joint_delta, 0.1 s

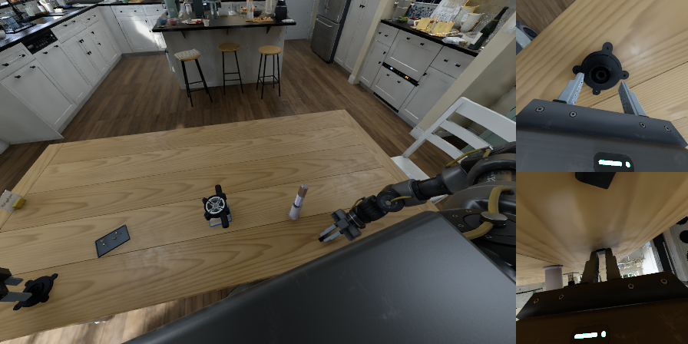R joints 53 75 -120 102 -12 26 16, 243 -363 775, -3 75 -67, -100 -3 0, 13. L joints 77 64 -118 57 -52 16 36, 436 677 816, 0 0 -100, 80 60 0, 64. Torso joints 797. Base. Camera 121 -26 1486, 59 -22 -78, -35 -94 0

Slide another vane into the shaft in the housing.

R503503501504496499500487
